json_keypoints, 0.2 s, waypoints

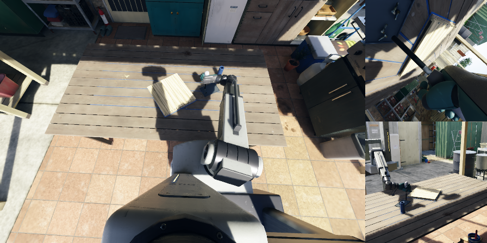R 701 49 145, 86 51 -6, -50 82 -27, 0, tips 35 65 102, 18 32 74, 5 29 74, -8 26 68, -19 27 68. Base. Camera 10 173 884, 36 1 -93, 3 -100 0
{"arm": {"points": [598.0, -12.4, 152.2, 706.1, 40.5, 148.0, 696.0, 56.9, 142.6], "thumb": [35.3, 65.3, 101.6], "index": [18.3, 31.8, 74.5], "middle": [5.1, 29.1, 73.9], "ring": [-8.2, 26.0, 68.3], "little": [-19.3, 27.4, 68.5]}, "base": [0.0, 0.0, 0.000]}

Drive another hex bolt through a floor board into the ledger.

{"arm": {"points": [599.6, -18.9, 144.8, 711.0, 26.7, 140.3, 701.9, 44.1, 136.6], "thumb": [34.4, 67.5, 101.4], "index": [19.6, 31.8, 74.0], "middle": [5.2, 29.1, 73.8], "ring": [-9.2, 27.1, 55.4], "little": [-17.3, 27.5, 48.4]}, "base": [0.1, 0.1, 0.000]}
